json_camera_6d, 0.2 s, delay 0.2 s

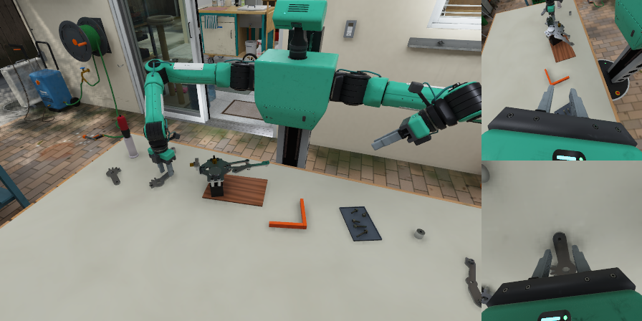R -332 50 1141, 3 79 61, 87 28 -41, 42. L 391 -48 725, -64 42 65, 58 -29 76, 32. Base. Camera 1510, -3 -79 -61
{"right": {"position": [-0.332, 0.050, 1.141], "rotation": [0.498, -0.540, 0.679, 0.867, 0.281, -0.412], "gripper": 0.042}, "left": {"position": [0.391, -0.048, 0.725], "rotation": [-0.506, -0.861, 0.052, 0.577, -0.294, 0.762], "gripper": 0.032}, "base": [0.000, 0.000, 0.000]}

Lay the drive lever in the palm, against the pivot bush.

{"right": {"position": [-0.332, 0.060, 1.149], "rotation": [0.497, -0.539, 0.680, 0.867, 0.281, -0.412], "gripper": 0.042}, "left": {"position": [0.391, -0.048, 0.725], "rotation": [-0.506, -0.861, 0.051, 0.577, -0.294, 0.762], "gripper": 0.032}, "base": [0.000, 0.000, 0.000]}
